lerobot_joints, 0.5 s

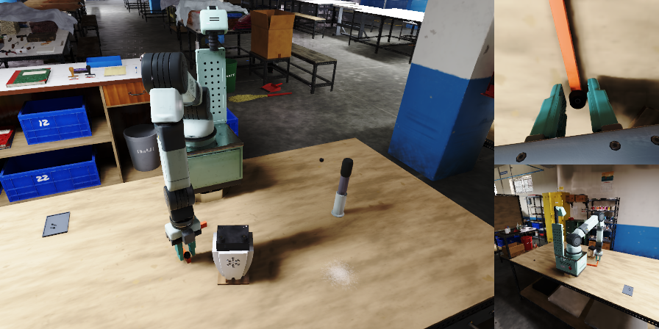R joints 24 53 3 122 -26 6 -7, 351 -166 29, -1 0 -100, -19 98 0, 29. Camera 1102 -277 797, -79 33 -52, 38 93 1
{"j1.pos": 23.8, "j2.pos": 52.8, "j3.pos": 3.0, "j4.pos": 122.5, "j5.pos": -26.3, "j6.pos": 5.6, "j7.pos": -7.1, "grip.pos": 31}

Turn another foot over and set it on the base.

{"j1.pos": 24.1, "j2.pos": 52.0, "j3.pos": 3.4, "j4.pos": 122.8, "j5.pos": -26.2, "j6.pos": 6.1, "j7.pos": -7.2, "grip.pos": 31}
